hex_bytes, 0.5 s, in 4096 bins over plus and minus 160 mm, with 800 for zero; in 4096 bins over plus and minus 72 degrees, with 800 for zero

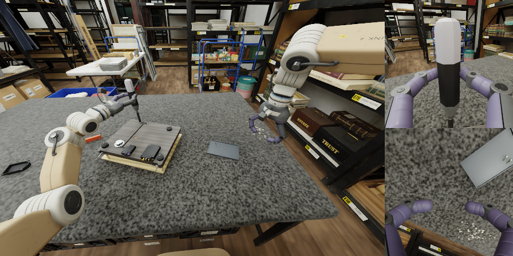R 267 342 362, -2 100 -1, -57 -1 82, 44, tips 0 -31 130, 0 30 131. L -294 269 574, 36 -1 93, 93 -1 -36, 25, tips 0 21 145, 0 -20 146. Base. Head -4 39. Camera 1253, 0 63 77, 100 0 0

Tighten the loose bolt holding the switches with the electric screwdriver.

800800800800800800A648008008008008008007EA80B7FF800800800EBA800800800800800800800800800800800
